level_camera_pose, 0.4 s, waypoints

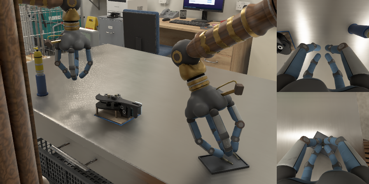R 244 445 692, 39 84 -38, -92 39 -8, 19, tips 0 -19 179, 19 0 179, 0 20 178, -19 0 179. L -251 381 1131, 0 100 0, -100 0 -8, 29, tips 0 24 179, 24 0 179, 0 -24 179, -23 1 179. Base. Camera 488, 0 37 93, 100 -1 0
R561611423539584462408539492019t500500500i500500500m500500500r500500500 L437595533500600500400500492029t500500500i500500500m500500500r500500500 B500500500

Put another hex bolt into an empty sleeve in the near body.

R561611422534588467406534495000t500518490i474500484m500474484r527500484 L437595533500600500400500492028
